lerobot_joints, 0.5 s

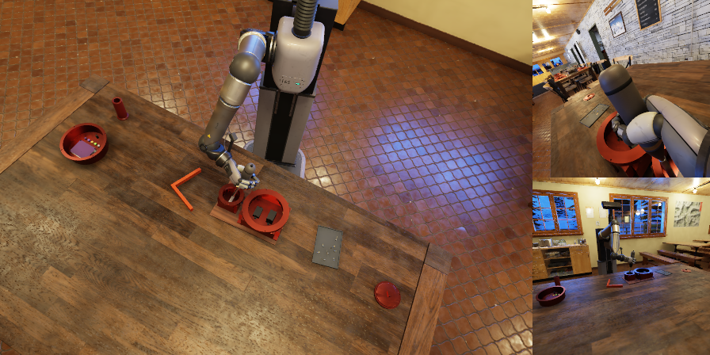R joints 119 -4 -19 105 -70 80 101, 492 -69 167, -16 90 -40, 99 15 -7, 0, tips 14 42 100, 18 48 105, 3 46 104, -10 46 101. Torso joints 768. Base. Camera 1094 -50 1168, -52 1 -85, -14 99 10
{"j1.pos": 119.4, "j2.pos": -3.9, "j3.pos": -18.8, "j4.pos": 105.3, "j5.pos": -70.0, "j6.pos": 79.6, "j7.pos": 100.5, "grip.pos": 0, "thumb_x.pos": 14.4, "thumb_y.pos": 41.6, "thumb_z.pos": 100.2, "index_x.pos": 17.5, "index_y.pos": 48.0, "index_z.pos": 104.7, "middle_x.pos": 3.5, "middle_y.pos": 46.2, "middle_z.pos": 103.8, "ring_x.pos": -10.5, "ring_y.pos": 46.3, "ring_z.pos": 101.4, "t1.pos": 768.3, "forward.pos": 0.0, "left.pos": 0.0, "turn_left.pos": 0.0}

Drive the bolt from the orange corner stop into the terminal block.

{"j1.pos": 117.6, "j2.pos": 0.9, "j3.pos": -19.3, "j4.pos": 103.1, "j5.pos": -72.6, "j6.pos": 84.8, "j7.pos": 101.8, "grip.pos": 0, "thumb_x.pos": 17.7, "thumb_y.pos": 46.5, "thumb_z.pos": 98.3, "index_x.pos": 16.9, "index_y.pos": 40.0, "index_z.pos": 101.3, "middle_x.pos": 3.5, "middle_y.pos": 46.3, "middle_z.pos": 103.8, "ring_x.pos": -10.4, "ring_y.pos": 46.3, "ring_z.pos": 101.4, "t1.pos": 768.4, "forward.pos": 0.1, "left.pos": 0.1, "turn_left.pos": 0.0}
